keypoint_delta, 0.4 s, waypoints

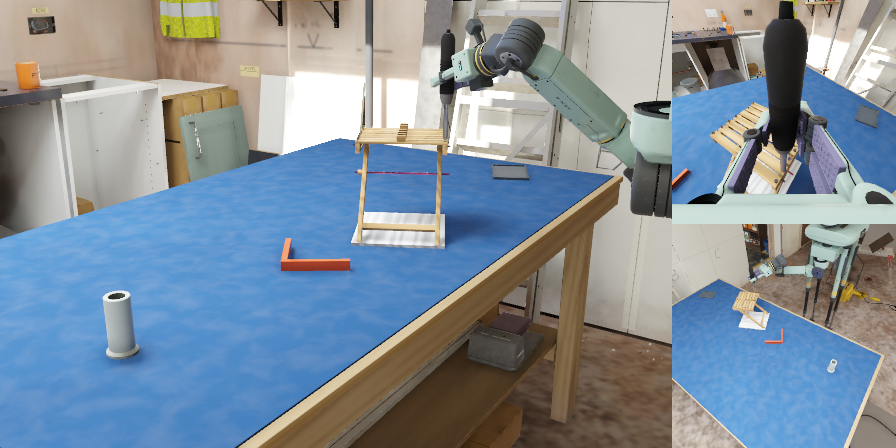R 221 202 1526, -39 35 85, 91 0 42, 28. Base. Camera 529, 0 32 95, 100 1 0

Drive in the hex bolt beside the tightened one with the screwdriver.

R499505500526499512476499489 B500500500
